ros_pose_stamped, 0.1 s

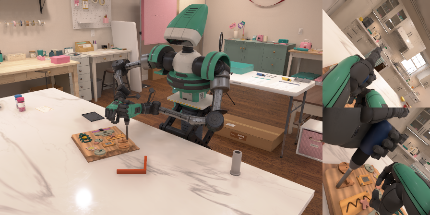R 515 -127 95, 31 16 -94, 84 41 35, 3, tips 17 34 106, 18 60 107, 7 43 74, -10 40 66, -21 39 60. L 516 -110 212, 47 -88 7, -88 -48 -4, 0, tips 65 -96 79, 22 -38 74, 5 -37 74, -11 -30 67, -28 -39 71. Base. Camera 1409 1031 713, -70 -63 -34, -68 74 2
right_pose: {position: {x: 0.5147, y: -0.1271, z: 0.0953}, orientation: {x: 0.522, y: 0.835, z: 0.151, w: 0.091}}
right_gripper: {position: 0.0031}
right_thumb: {thumb_x: 0.0173, thumb_y: 0.0337, thumb_z: 0.1063}
right_index: {index_x: 0.0181, index_y: 0.0603, index_z: 0.1074}
right_middle: {middle_x: 0.0065, middle_y: 0.0434, middle_z: 0.0739}
right_ring: {ring_x: -0.0097, ring_y: 0.0403, ring_z: 0.0658}
right_little: {little_x: -0.0209, little_y: 0.0391, little_z: 0.0596}
left_pose: {position: {x: 0.5156, y: -0.1103, z: 0.2124}, orientation: {x: 0.580, y: -0.361, z: 0.634, w: 0.362}}
left_gripper: {position: 0.0000}
left_thumb: {thumb_x: 0.0647, thumb_y: -0.0957, thumb_z: 0.0793}
left_index: {index_x: 0.0220, index_y: -0.0378, index_z: 0.0738}
left_middle: {middle_x: 0.0049, middle_y: -0.0369, middle_z: 0.0741}
left_ring: {ring_x: -0.0110, ring_y: -0.0296, ring_z: 0.0665}
left_little: {little_x: -0.0279, little_y: -0.0390, little_z: 0.0712}
base: {forward: 0.0000, left: 0.0000, turn_left: 0.000}

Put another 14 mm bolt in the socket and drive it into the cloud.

right_pose: {position: {x: 0.5154, y: -0.1272, z: 0.0947}, orientation: {x: 0.522, y: 0.835, z: 0.151, w: 0.091}}
right_gripper: {position: 0.0027}
right_thumb: {thumb_x: 0.0174, thumb_y: 0.0343, thumb_z: 0.1063}
right_index: {index_x: 0.0177, index_y: 0.0605, index_z: 0.1072}
right_middle: {middle_x: 0.0065, middle_y: 0.0435, middle_z: 0.0741}
right_ring: {ring_x: -0.0097, ring_y: 0.0404, ring_z: 0.0658}
right_little: {little_x: -0.0209, little_y: 0.0387, little_z: 0.0600}
left_pose: {position: {x: 0.5163, y: -0.1095, z: 0.2066}, orientation: {x: 0.579, y: -0.357, z: 0.636, w: 0.365}}
left_thumb: {thumb_x: 0.0639, thumb_y: -0.0961, thumb_z: 0.0793}
left_index: {index_x: 0.0223, index_y: -0.0392, index_z: 0.0688}
left_middle: {middle_x: 0.0049, middle_y: -0.0381, middle_z: 0.0682}
left_ring: {ring_x: -0.0112, ring_y: -0.0317, ring_z: 0.0626}
left_little: {little_x: -0.0279, little_y: -0.0393, little_z: 0.0683}
base: {forward: 0.0001, left: 0.0002, turn_left: 0.000}
